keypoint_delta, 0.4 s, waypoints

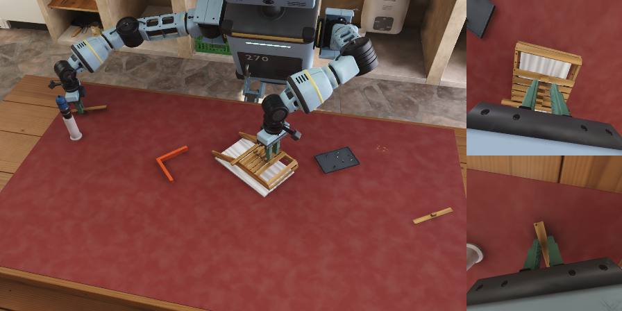R -712 1222 1414, 0 100 3, -14 -3 99, 15. L 102 1103 1016, -1 100 0, -73 0 -69, 25. Base. Camera 1241, -2 74 67, 100 3 0

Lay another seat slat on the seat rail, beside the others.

R500496500499500506501500494 L503497499490500499497501506
